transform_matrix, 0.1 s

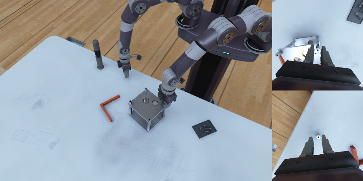R 326 -441 805, -1 1 -100, 69 72 0, 30. L 474 -102 907, -1 0 -100, 57 82 -1, 24. Base. Camera 1066 65 1863, -50 -29 -81, -50 87 0
right matrix: -0.719 0.695 -0.009 0.326 0.695 0.719 0.013 -0.441 0.016 0.003 -1.000 0.805; gripper: 0.030
left matrix: -0.822 0.569 -0.008 0.474 0.570 0.822 -0.001 -0.102 0.006 -0.005 -1.000 0.907; gripper: 0.024
base: 0.000 0.000 0.000

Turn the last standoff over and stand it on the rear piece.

right matrix: -0.719 0.695 -0.008 0.326 0.695 0.719 0.012 -0.441 0.014 0.003 -1.000 0.791
left matrix: -0.822 0.569 -0.007 0.474 0.569 0.822 -0.002 -0.102 0.005 -0.005 -1.000 0.907
